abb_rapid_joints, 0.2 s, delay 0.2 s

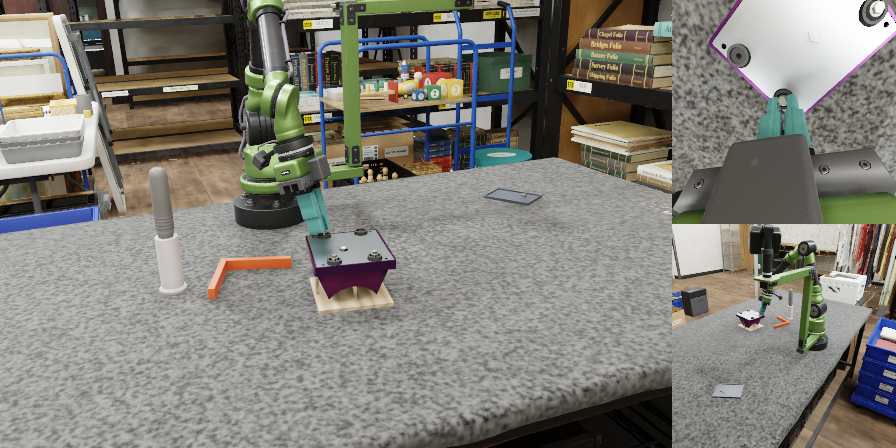R joints 2 13 -6 123 12 43 -81, 373 -1 103, 20 19 -96, 70 -71 0, 8. Camera 1345 -289 467, -89 29 -34, 33 94 -4
MoveAbsJ [1.9,12.5,-5.8,122.6,11.7,43.0,-80.8], vmax, fine, tool0;
g_MoveTo 7.8;

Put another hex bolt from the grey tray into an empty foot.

MoveAbsJ [5.1,12.5,-2.3,122.5,10.5,42.9,-79.7], vmax, fine, tool0;
g_MoveTo 23.2;
